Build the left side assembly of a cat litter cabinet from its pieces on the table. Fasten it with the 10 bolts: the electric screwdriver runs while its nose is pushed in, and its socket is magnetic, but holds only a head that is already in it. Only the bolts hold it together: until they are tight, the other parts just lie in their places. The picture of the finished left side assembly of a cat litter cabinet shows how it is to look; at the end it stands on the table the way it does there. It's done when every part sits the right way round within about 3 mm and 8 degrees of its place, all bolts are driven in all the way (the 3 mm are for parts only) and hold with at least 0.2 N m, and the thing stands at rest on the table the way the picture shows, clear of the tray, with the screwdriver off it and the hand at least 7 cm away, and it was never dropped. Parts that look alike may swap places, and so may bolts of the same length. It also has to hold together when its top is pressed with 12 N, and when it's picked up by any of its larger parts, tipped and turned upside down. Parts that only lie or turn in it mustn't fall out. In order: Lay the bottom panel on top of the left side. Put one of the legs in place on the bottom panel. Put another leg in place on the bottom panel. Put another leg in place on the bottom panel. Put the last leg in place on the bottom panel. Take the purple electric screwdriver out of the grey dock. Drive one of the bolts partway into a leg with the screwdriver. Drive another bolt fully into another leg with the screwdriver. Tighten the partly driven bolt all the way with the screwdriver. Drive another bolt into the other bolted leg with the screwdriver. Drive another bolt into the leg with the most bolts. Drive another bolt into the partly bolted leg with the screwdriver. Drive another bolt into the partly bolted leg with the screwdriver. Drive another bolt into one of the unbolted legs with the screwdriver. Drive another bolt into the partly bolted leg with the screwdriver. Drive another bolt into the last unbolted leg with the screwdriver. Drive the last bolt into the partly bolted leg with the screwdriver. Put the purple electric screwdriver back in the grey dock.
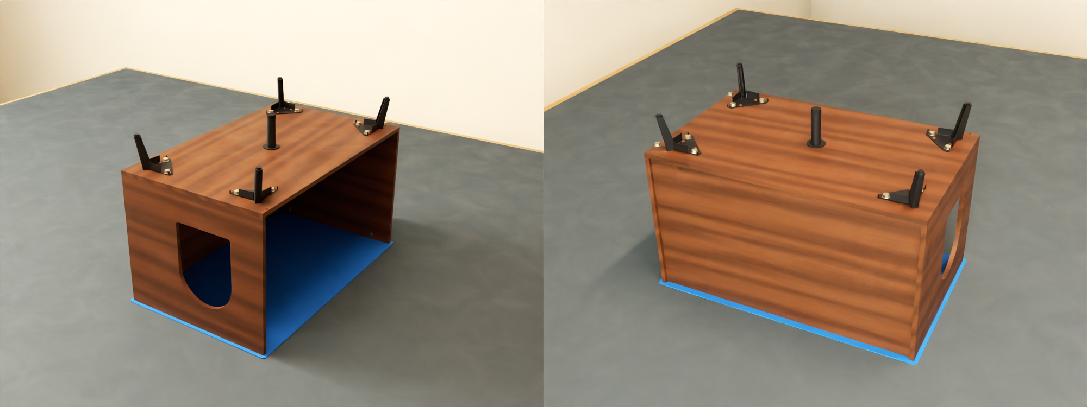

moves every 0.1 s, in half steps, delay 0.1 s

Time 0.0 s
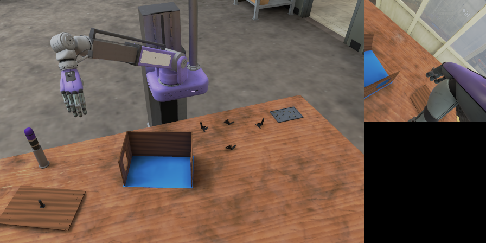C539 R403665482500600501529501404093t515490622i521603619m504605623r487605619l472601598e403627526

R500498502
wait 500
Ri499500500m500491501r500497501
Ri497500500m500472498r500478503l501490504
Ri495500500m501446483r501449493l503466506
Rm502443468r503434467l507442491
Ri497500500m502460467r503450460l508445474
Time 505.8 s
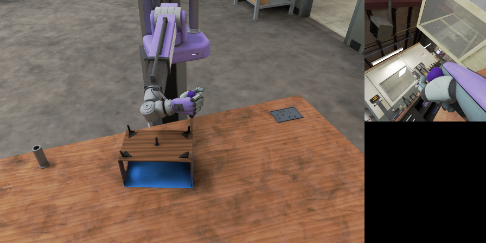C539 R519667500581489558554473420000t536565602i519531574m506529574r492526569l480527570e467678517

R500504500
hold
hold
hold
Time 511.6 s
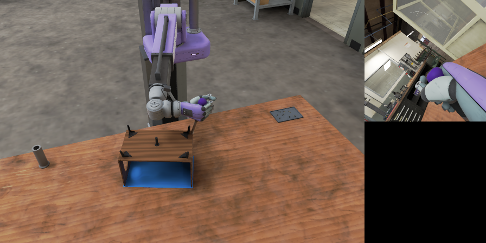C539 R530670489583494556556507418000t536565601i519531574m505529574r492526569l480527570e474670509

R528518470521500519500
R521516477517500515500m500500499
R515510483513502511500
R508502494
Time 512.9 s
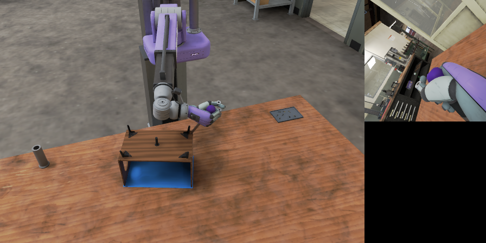C539 R535671483583497555554525420000t536565602i519531574m505529574r492526569l480527570e478666504

hold
Rm500499499
hold
Rl503500483
hold
hold
hold
Rm500500499
hold
hold
hold
hold
Rl503500483
Rm500501499
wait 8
Rm501500498
hold
hold
Rm500499499
hold
hold
hold
Ri500499487
hold
hold
hold
Rm499500499
hold
hold
hold
hold
hold
Ri501499488
Rm501501498
hold
hold
hold
hold
Rm500500499
hold
hold
hold
hold
hold
Rm500499499
hold
hold
hold
hold
Ri501499487
hold
hold
Rm500500499
hold
hold
hold
hold
hold
hold
hold
Rm500501499
hold
hold
hold
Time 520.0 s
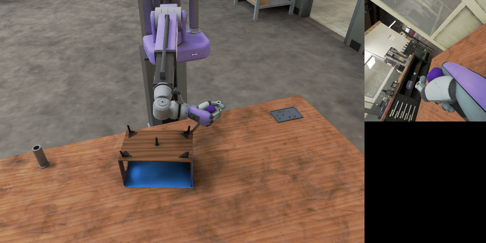C539 R535671483583497555554525420000t536565602i519531574m505529574r492526569l480527570e478666504

hold
hold
hold
hold
Rm500500498
hold
hold
Rm500499498
hold
hold
hold
hold
Rm500500499
Rt498506497
Rl502500483
hold
hold
Rl503500483
hold
hold
hold
hold
Rr500503484l503500483
hold
hold
hold
hold
hold
hold
Rl504500483
hold
hold
Rl503500483
hold
hold
hold
Rt498506496
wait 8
Rm500501500
hold
hold
Rm500500499
hold
Rt498505497
hold
Rm500499499
Rl502500483
hold
hold
Rl503500483
hold
hold
hold
R500492502
R502480502
R502468500
R504456498
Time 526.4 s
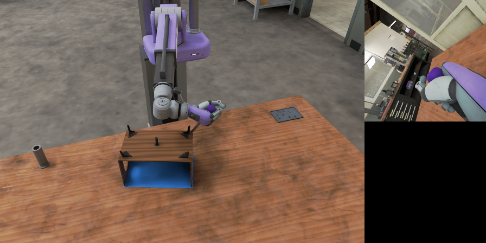C539 R536669482583497555554525420000t536565602i519531574m505529574r492526569l480527570e479663503

R506456498l503500483
R510462501500498500500m500500498
R515476511500496498500
R523490525498492496500l504500483
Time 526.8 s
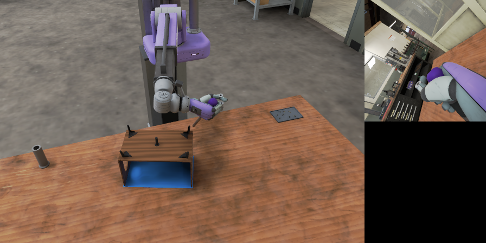C539 R538662482583497556555525420000t536565602i519531574m505529574r492526569l480527570e481658503

R534500538498488496500
R543508550498486494500
R551516559498484492500l503500483
R560522569495480490500
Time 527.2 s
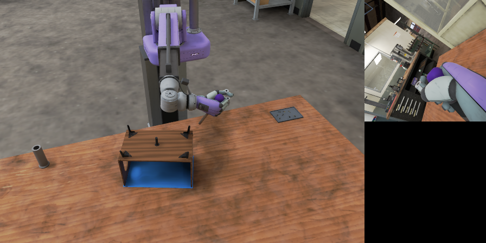C539 R545662490578494563562521425000t536565602i519531573m505529574r492526569l480527570e488662507

R564524575495478488500
R566524578495478488500
R567524580495478490500
R569526582495478490500
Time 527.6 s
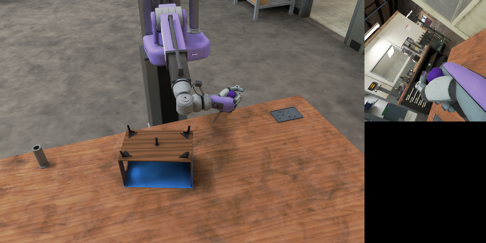C539 R558668506567489574574513435000t536565602i519531573m505529574r492526569l480527570e502670514

R569526580495480490500m500501499
R567526580496480492500
R567526582494480492500
R569524582494480492500m500500499
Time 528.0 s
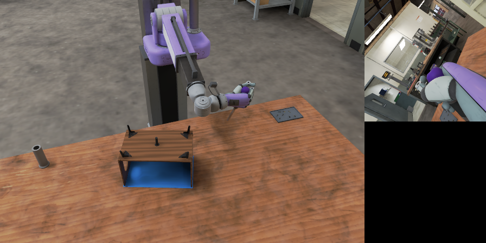C539 R572674523554486583584506446000t536565602i519531573m505529574r492526569l480527570e517677522

R571526584496480492500
R567528584496482492500
R565528585496482492500
R567528584495482490500
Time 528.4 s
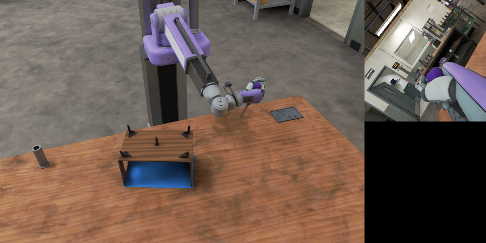C539 R586680540542485590591498458000t536565602i519531573m505529574r492526569l480527570e532684531

R569528582495482490500
R569528584495480490500
R569528582493480490500m500499499
R573526580493480490500r499503484
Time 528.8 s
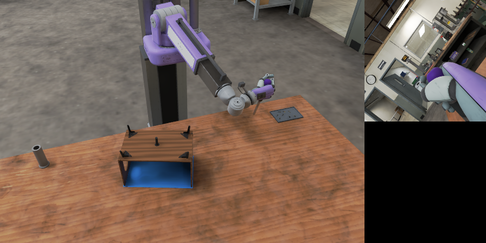C539 R600686558528484595595490471000t536565602i519531573m505529574r492526569l480527570e549692540

R574526578493480490500
R574528578493480490500l503500483
R570528574493480490500
R562524569493480490500
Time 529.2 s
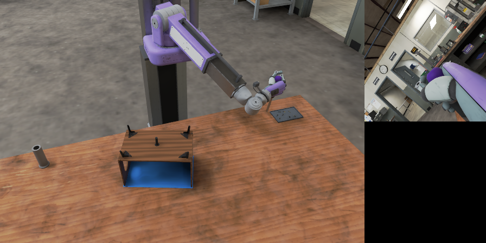C539 R615692574512486598597482485000t536565602i519531573m505529574r491526569l480527570e569699548

R554522561496484492500i502499488m500500499r500503484
R545522554496486492500
R535522544496490494500
R522524531496494496500i501499488
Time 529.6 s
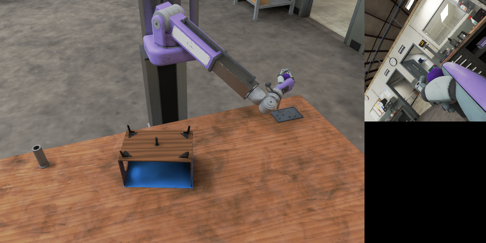C539 R626697586499488599597476498000t536565602i519531574m505529574r492526569l480527570e583704553

R509522518
R502518508498498500500
R500512502
R498504500498500500500
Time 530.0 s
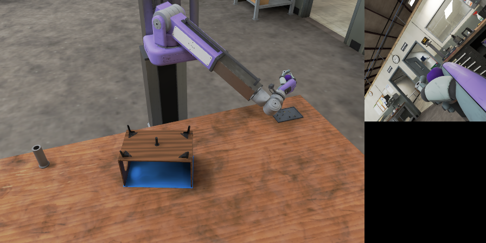C539 R628702589497488599597475500000t536565602i519531574m505529574r492526569l480527570e586708555

hold
Rm500501499
hold
Ri500499488
R498498500498500498500
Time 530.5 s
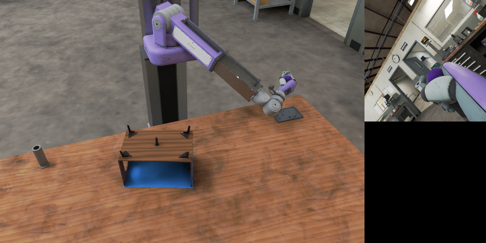C539 R628703589497488599597475500000t536565602i519531574m505529574r492526569l480527570e585709555

Rt497505498
hold
R498496502m500500499
hold
hold
hold
Rm500499499
Rt498506496i501499488
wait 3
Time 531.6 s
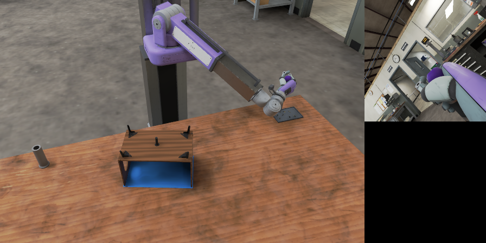C539 R628703589497489599597474500000t536565602i519531574m506529574r492526569l480527570e585709555

hold
Rr500503484
Rm501500499
hold
hold
Rm500500499
Rt498505497
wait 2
Ri502499488
R498498500
R498500500
R498502500
Rm499501499
R498500502t498505497
R498500502i501499488
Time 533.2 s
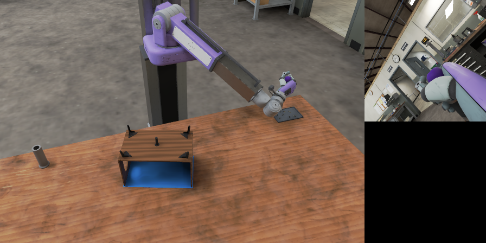C539 R628704589497489599597474500000t536565602i519531574m505529574r492526569l480527570e586709555

Rm500500499
R496498500
R496498500
hold
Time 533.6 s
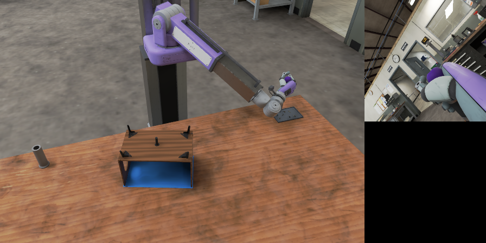C539 R628704589497489599597474500000t536565602i519531574m505529574r492526569l480527570e585710555

R498498500
hold
R498500502i500499487
hold
hold
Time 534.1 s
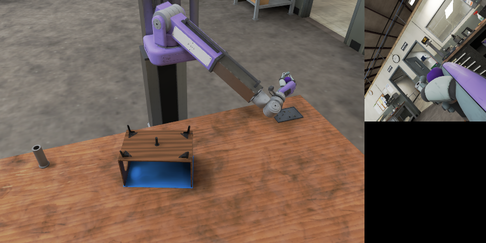C539 R628705589497489599597474500000t536565602i519531573m505529574r492526569l480527570e586710555

Rm501499499
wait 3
Rm500500499
hold
Rl503500484
hold
Ri501499488
Rm499500499
hold
R496498500
R494498500498504500500
R494498500498508500500
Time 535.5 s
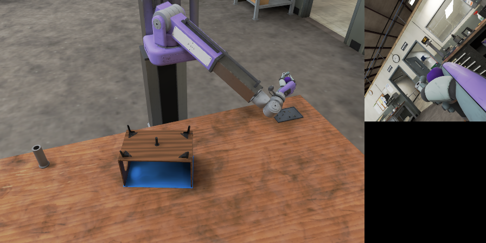C539 R628705589498489599597474499000t536565602i519531574m505529574r492526569l480527570e585710555

R492498498500516500500
R492498496500522500500
R490498495500526500500m501500499
R490498495500526500500
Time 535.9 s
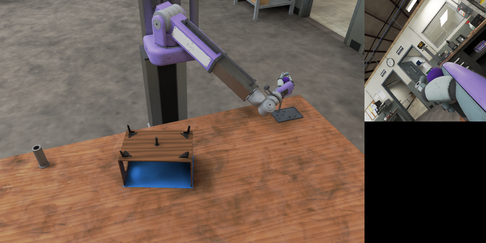C539 R627705589512489599595474486000t536565602i519531574m505529574r492526570l480527570e578710558

R488498495500524500500
R488498495500526500500
R490498493500526500500
R490498493500524500500
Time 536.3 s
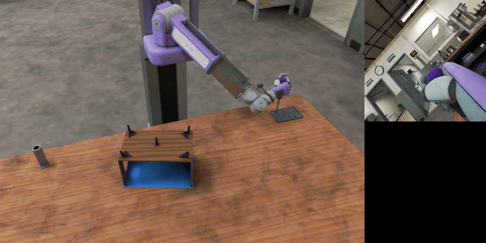C539 R626705587529489595591473469000t536565602i519531574m506529574r492526570l480527570e570709563

R492498494500520500500
R492498496500518502500m500501499
R494500498500514502500
R496498498
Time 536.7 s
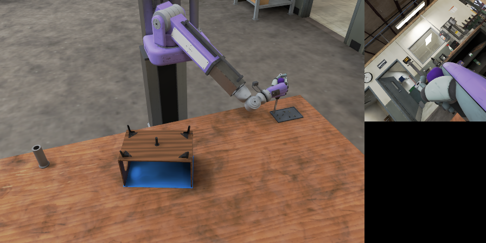C539 R625705586541489590587474457000t536565602i519531574m506529574r492526570l480527570e565709567

hold
hold
Rm499500499
hold
hold
hold
Rm500499499
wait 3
